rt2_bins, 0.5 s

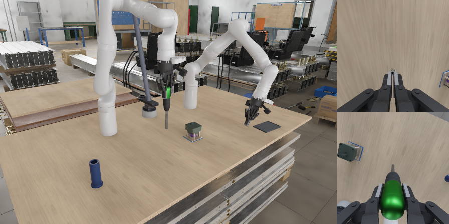R 436 -209 317, 2 1 -100, 34 -94 0, 32. L 556 301 69, -7 -39 -92, -6 -91 40, 2. Camera 1218 -855 645, -71 59 -38, 64 77 1

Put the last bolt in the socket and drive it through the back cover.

0 128 128 128 128 128 128 187 120 77 135 88 81 55 255
